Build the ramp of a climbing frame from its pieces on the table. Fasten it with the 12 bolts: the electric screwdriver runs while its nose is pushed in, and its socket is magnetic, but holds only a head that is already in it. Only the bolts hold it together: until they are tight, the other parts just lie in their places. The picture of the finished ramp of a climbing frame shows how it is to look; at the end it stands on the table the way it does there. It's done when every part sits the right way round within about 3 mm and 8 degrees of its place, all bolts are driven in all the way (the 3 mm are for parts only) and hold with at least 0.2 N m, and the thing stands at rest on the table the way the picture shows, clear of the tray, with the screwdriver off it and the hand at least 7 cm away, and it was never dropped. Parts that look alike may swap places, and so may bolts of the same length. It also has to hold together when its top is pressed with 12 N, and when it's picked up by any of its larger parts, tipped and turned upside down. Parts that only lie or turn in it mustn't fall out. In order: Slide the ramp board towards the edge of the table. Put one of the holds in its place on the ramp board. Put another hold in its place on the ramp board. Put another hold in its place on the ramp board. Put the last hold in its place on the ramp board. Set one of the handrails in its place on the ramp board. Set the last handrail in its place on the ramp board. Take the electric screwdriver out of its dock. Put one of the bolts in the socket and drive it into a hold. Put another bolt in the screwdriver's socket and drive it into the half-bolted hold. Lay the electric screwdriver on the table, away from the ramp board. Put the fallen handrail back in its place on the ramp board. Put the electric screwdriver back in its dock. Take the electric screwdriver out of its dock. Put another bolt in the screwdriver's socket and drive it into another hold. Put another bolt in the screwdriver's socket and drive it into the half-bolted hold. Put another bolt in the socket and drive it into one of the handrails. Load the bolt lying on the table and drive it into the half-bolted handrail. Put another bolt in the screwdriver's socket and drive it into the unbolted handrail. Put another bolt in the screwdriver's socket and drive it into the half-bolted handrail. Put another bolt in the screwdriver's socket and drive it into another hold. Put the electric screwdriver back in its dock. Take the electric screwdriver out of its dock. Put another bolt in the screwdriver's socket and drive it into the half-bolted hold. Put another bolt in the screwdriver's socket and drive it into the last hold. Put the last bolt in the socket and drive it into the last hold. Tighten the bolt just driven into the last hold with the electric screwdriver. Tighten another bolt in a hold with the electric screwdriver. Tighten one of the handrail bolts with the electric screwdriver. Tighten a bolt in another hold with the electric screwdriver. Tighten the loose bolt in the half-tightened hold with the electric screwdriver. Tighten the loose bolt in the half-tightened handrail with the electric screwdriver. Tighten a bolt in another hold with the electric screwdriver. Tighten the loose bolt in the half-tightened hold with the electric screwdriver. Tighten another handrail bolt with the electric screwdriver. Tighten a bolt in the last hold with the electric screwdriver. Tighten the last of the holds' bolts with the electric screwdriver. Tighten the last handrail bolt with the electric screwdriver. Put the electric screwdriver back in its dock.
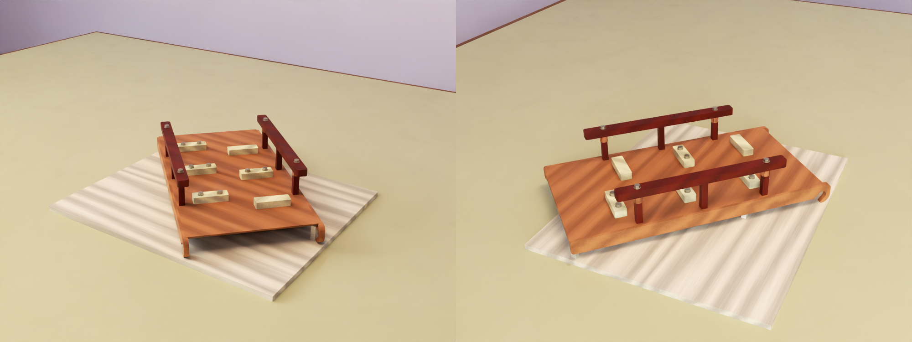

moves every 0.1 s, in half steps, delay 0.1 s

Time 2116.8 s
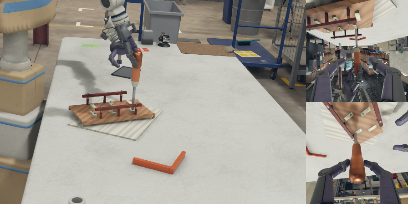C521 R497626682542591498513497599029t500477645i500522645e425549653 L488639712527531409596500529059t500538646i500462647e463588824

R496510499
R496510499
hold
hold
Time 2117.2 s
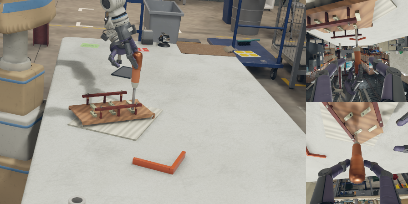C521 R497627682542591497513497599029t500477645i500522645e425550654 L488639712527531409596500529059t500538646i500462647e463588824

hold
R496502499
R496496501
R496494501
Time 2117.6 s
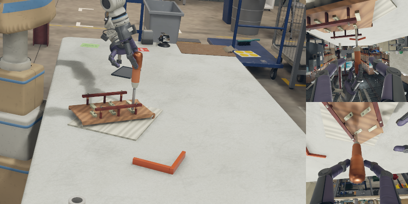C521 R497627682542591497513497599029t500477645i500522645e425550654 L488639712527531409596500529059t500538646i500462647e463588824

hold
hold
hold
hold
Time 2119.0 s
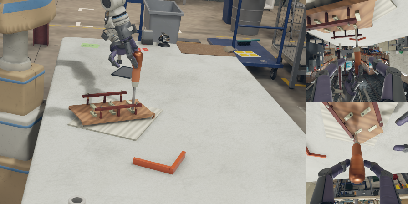C521 R497626682542591497513497599029t500477645i500522645e425548655 L488639712527531409596500529059t500538646i500462647e463588824

hold
hold
hold
hold
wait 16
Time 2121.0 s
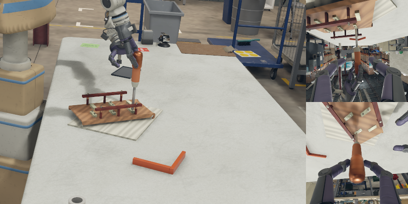C521 R497626682541591497513497599029t500477645i500522645e425548655 L488639712527531409596500529059t500538646i500462647e463588824

hold
hold
hold
hold
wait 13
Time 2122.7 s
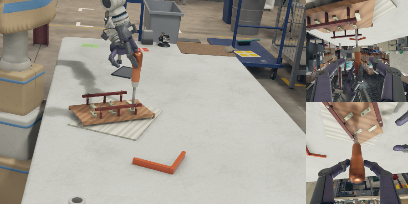C521 R497626682541591497513497599029t500477645i500522645e425548655 L488639712527531409596500529059t500538646i500462647e463588824

hold
hold
hold
hold
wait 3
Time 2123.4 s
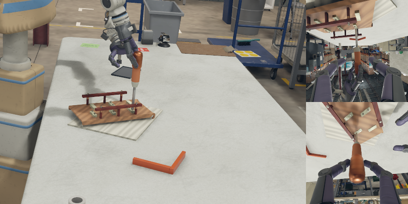C521 R497626682541591497513497599029t500477645i500522645e425548655 L488639712527531409596500529059t500538646i500462647e463588824

hold
hold
hold
hold
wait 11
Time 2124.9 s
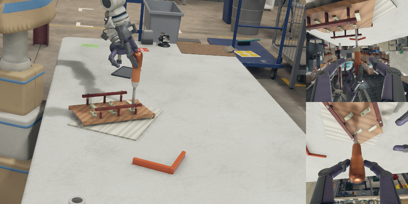C521 R497626682541591497513497599029t500477645i500522645e425548655 L488639712527531409596500529059t500538646i500462647e463588824

hold
hold
hold
hold
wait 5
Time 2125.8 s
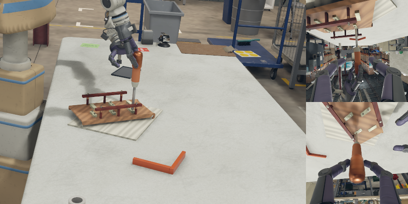C521 R497626682541591497513497599029t500477645i500522645e425548655 L488639712527531409596500529059t500538646i500462647e463588824

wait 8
Lt500498500i500503500
L500496498t500496499i500506499
L500498492t500490498i500514498
L503498475t500499500i500501500
L508498458i500497501
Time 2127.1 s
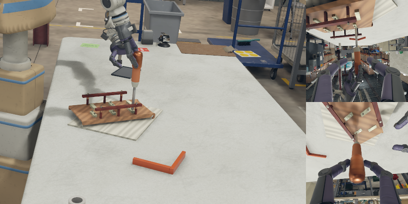C521 R497626682541591497513497599029t500477645i500522645e425548655 L489639711527531409596500529044t500531645i500471646e463588823

L515496440i500494501
L519496429t500500501i500499500
L520496431t500499500
L520496435i500501500
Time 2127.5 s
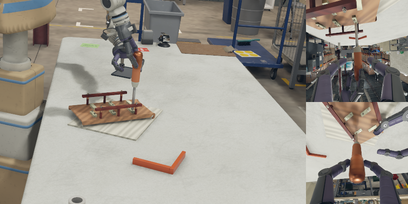C521 R497626682541591497513497599029t500477645i500522645e425548655 L492639700527531409596500528052t500535646i500466647e463589812

L518496446
L512496455
L508496466
L505496471
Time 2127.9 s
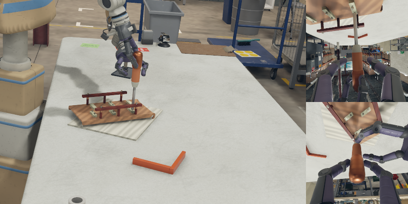C521 R497626682541591497513497599029t500477645i500522645e425548655 L496639687527531409596500528050t500534646i500467646e460590800

L505496481
L502496489
hold
hold
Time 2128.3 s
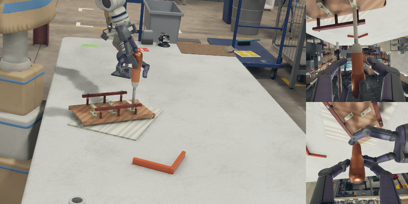C521 R497626682542591497513497599029t500477645i500522645e425548655 L497639683527531409596500529050t500534646i500467646e459591794

hold
hold
hold
hold
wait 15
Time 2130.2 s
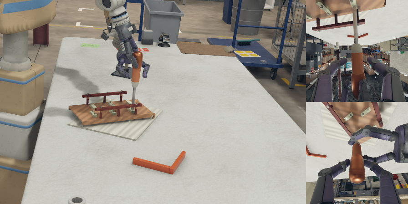C521 R497626682541591497513497599029t500477645i500522645e425548655 L497639683527531409596500529050t500534646i500467646e459591794

hold
hold
hold
hold
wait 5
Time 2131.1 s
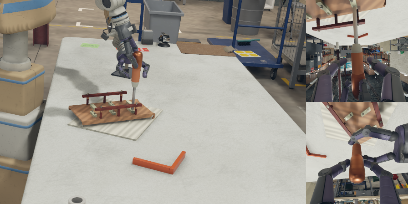C521 R497626682541591497513497599029t500477645i500522645e425548655 L497639683527531409596500529050t500534646i500467646e459591794

hold
hold
hold
hold
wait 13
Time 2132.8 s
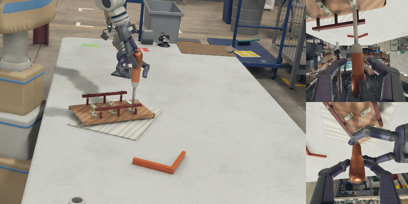C521 R497626682541591497513497599029t500477645i500522645e425548655 L497639683527531409596500529050t500534646i500467646e459591794

hold
hold
hold
hold
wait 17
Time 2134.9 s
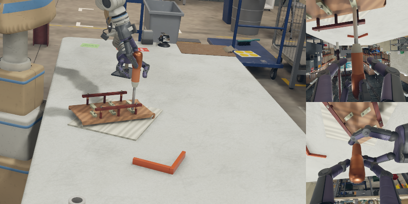C521 R497626682541591497513497599029t500477645i500522645e425548655 L497639683527531409596500529050t500534646i500467646e459591794

hold
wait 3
Lt500498500i500502500
L497496505t500492498i500512498
Lt500485497i500521495
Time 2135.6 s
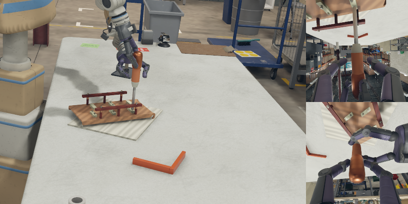C521 R497626682541591497513497599029t500477645i500522645e425548655 L497639683527531409596500529048t500533646i500468646e459591794

L497498505t500478493i500531489
Lt500478493i500529488
Lt500505502i500492503
Lt500504502i500496503
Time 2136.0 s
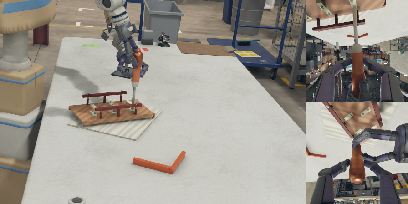C521 R497626682541591497513497599029t500477645i500522645e425548655 L497639683527531409596500529024t500521644i500481644e459591794

Lt500495499i500509498
Lt500485495i500523492
Lt500483494i500525490
L498494502
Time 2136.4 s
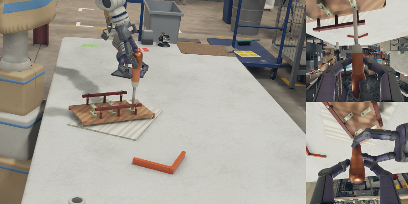C521 R497626682541591497513497599029t500477645i500522645e425548655 L497639683527531409596500529024t500522645i500481645e459591795

Lt500479491i500530485
Li500531485
Lt500477491i500532484
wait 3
Li500533483
hold
hold
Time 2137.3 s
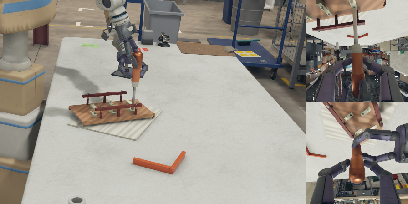C521 R497626682541591497513497599029t500477645i500522645e425548655 L497639683527531409596500529023t500521645i500481645e459591795

hold
hold
hold
hold
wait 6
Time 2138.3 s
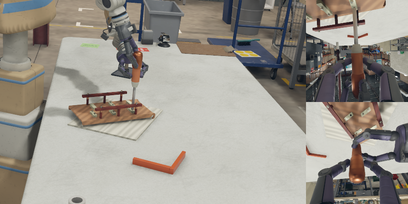C521 R497626682541591497513497599029t500477645i500522645e425548655 L497639683527531409596500529023t500521645i500481645e459591795

hold
hold
hold
hold
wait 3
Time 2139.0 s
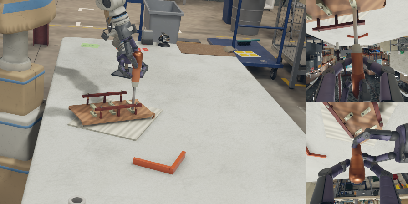C521 R497626682541591497513497599029t500477645i500522645e425548655 L497639683527531409596500529023t500521645i500481645e459591795

hold
hold
Lt500478490
hold
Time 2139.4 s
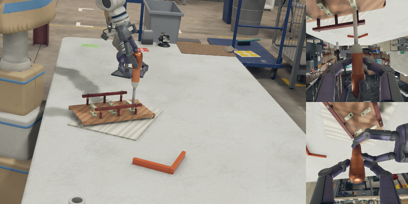C521 R497626682541591497513497599029t500477645i500522645e425548655 L497639683527531409596500529023t500521645i500481645e459591795

hold
hold
hold
hold
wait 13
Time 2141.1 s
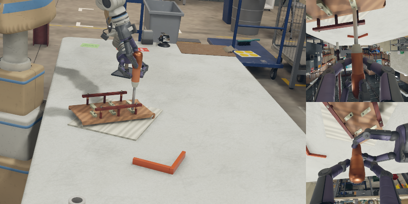C521 R497626682541591497513497599029t500477645i500522645e425548655 L497639683527531409596500529023t500521645i500481645e459591795

hold
hold
hold
hold
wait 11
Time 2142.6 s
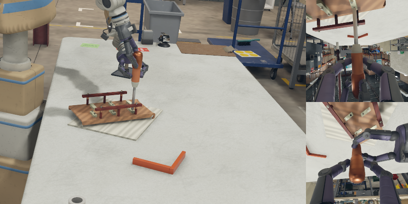C521 R497626682541591497513497599029t500477645i500522645e425548655 L497639683527531409596500529023t500521645i500481645e459591795

hold
hold
hold
Li500533484
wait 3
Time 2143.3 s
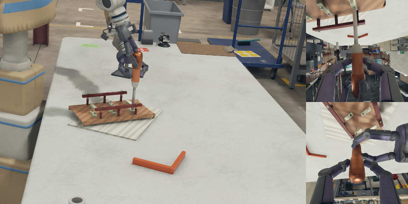C521 R497626682541591497513497599029t500477645i500522645e425548655 L497639683527531409596500529023t500521645i500481645e459591795

hold
hold
hold
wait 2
R496500503
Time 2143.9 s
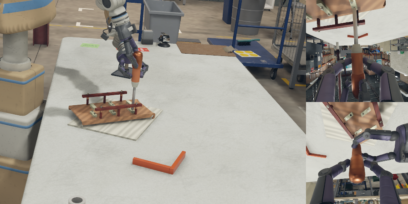C521 R497626682541591497513497599029t500477645i500522645e425548655 L497639683527531409596500529023t500521645i500481646e459591795

R496502503 L496498503
R496504501 L496500503
R498506500 L496502503
R498506500
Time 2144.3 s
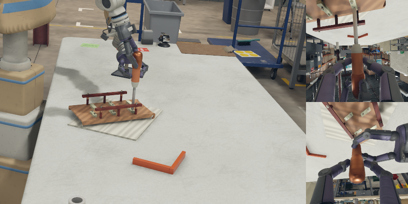C521 R497627682542591497513497599029t500477645i500522645e425548655 L497639684527531409596500529023t500521645i500481646e459591795

R498506500 L496502503
hold
hold
R498502498 L498498500
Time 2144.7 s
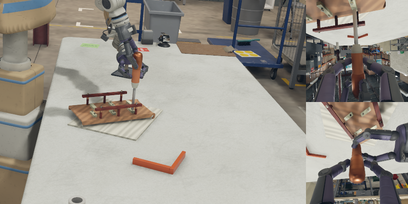C521 R497627682542591497513497599029t500477645i500522645e425548655 L497640684527531409596500529023t500521645i500481646e458592794

hold
hold
L496498503
hold
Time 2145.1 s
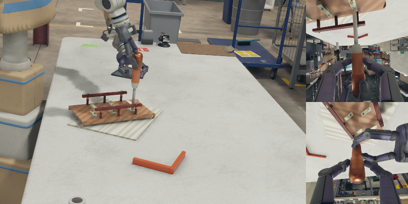C521 R497627682542591497513497599029t500477645i500522645e425549655 L497640683527531409596500529023t500521645i500481646e458592794

R498502500
L496498503
R498502500 L496500503
hold
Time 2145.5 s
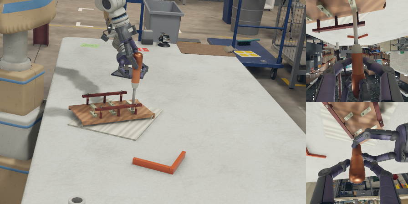C521 R497628682542591498513497599029t500477645i500522645e425549655 L497640683527531409596500529023t500521645i500481646e458592794

hold
hold
hold
R496502501
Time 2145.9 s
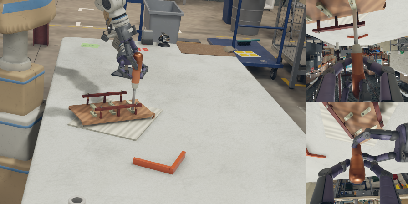C521 R497628682542591497513497599029t500477645i500522645e425549655 L497640683527531409596500529023t500521645i500481646e458592794

hold
hold
R498502500 L498498502
hold
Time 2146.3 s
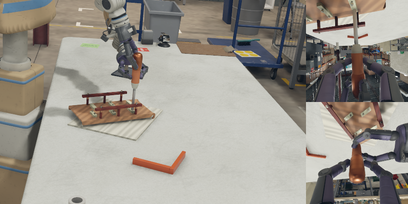C521 R497628682542591497513497599029t500477645i500522645e425549655 L497640683527531409596500529023t500521645i500481646e458592794

R498504500
hold
hold
L496498503
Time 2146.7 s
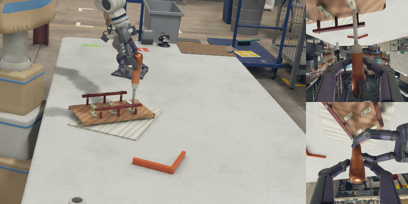C521 R497628682542591497513497599029t500477645i500522645e425549655 L497640684527531409596500529023t500521645i500481646e458592794

Lt500479491i500534482
hold
hold
R498502498 Li500533483
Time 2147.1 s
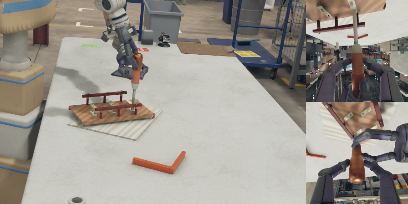C521 R497628682542591497513497599029t500477645i500522645e425549655 L497640684527531409596500529023t500521645i500481646e458592794

hold
hold
hold
hold
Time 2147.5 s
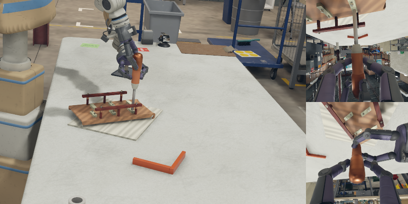C521 R497628682542591497513497599029t500477645i500522645e425549655 L497640683527531409596500529023t500521645i500481646e458592794

hold
hold
hold
hold
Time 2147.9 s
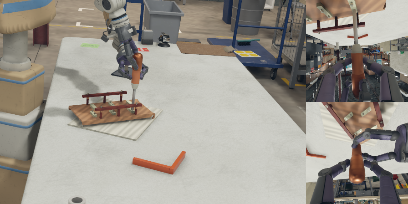C521 R497628682542591497513497599029t500477645i500522645e425549655 L497640683527531409596500529023t500521645i500481646e458592794

hold
hold
hold
hold
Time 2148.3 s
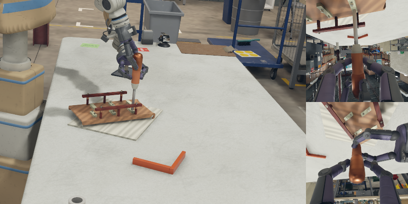C521 R497628682542591497513497599029t500477645i500522645e425549655 L497640683527531409596500529023t500521645i500481646e458592794

hold
hold
hold
hold
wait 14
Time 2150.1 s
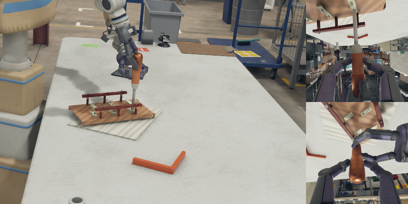C521 R497628682542591497513497599029t500477645i500522645e425549655 L497640683527531409596500529023t500521645i500481646e458592794

hold
hold
hold
hold
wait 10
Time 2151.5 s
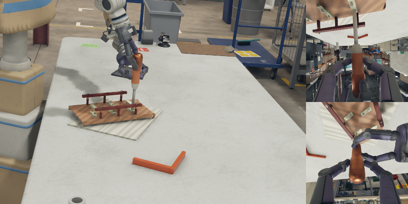C521 R497628682542591497513497599029t500477645i500522645e425549655 L497640683527531409596500529023t500521645i500481646e458592794

hold
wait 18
Rt500523490
hold
Li500533482
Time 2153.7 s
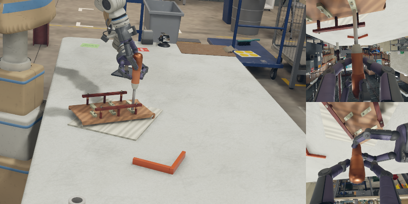C521 R497628682542591497513497599029t500477645i500522645e425549655 L497640683527531409596500529023t500521645i500481646e458592794

R496500501 L498496502
R496494501 L498490502
R496492501 L498488502
hold
R496496501 L498494502t500488496i500520492
